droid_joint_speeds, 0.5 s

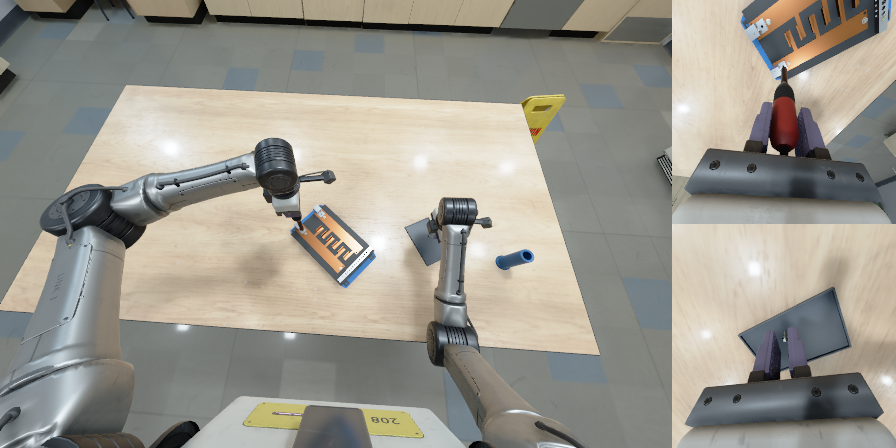R joints 13 7 1 102 -4 -112 77, 470 -315 53, 4 -18 -98, -99 -16 -1, 13. L joints 70 36 -79 113 75 -96 -7, 460 129 213, 0 1 -100, -99 -15 0, 29. Torso joints 371. Base. Camera 216 3 734, 36 2 -93, 5 -100 0

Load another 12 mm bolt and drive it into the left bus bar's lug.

[0.01, -0.03, 0.06, -0.06, -0.03, 0.01, 0.09, 0.86, 0.00, 0.00, 0.00, 0.00, 0.00, 0.00, 0.00, 1.00, 0.000, 0.000, 0.000, 0.000]
